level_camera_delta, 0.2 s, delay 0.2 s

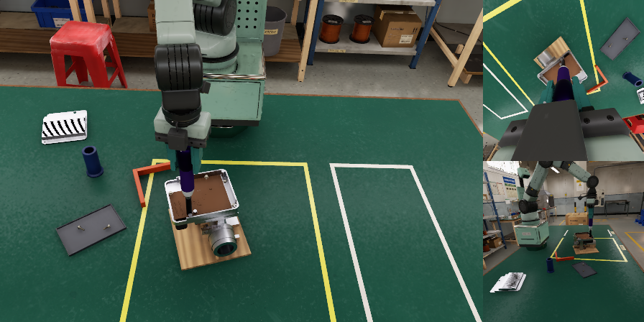R -84 582 585, 0 100 1, -99 0 17, 35. Camera 869, 3 70 72, 100 -5 0

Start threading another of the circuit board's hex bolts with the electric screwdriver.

R500493501501500500492
